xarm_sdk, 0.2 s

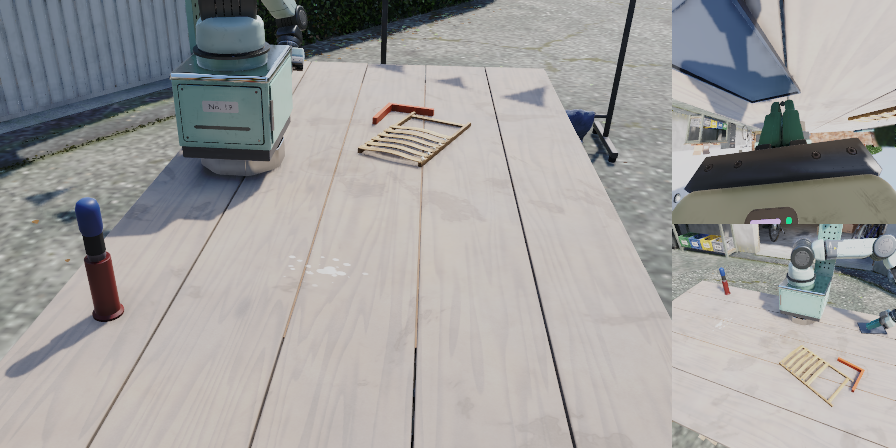R 19 394 46, 0 -70 -72, 99 7 -8, 6. Camera 402 -1425 634, -11 87 -48, 99 13 0
arm.set_servo_cartesian([18.5, 394.2, 45.8, -174.0, 43.9, 98.3])
arm.set_gripper_position(56)

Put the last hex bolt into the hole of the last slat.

arm.set_servo_cartesian([61.1, 375.9, 58.7, -166.0, 37.8, 106.9])
arm.set_gripper_position(33)
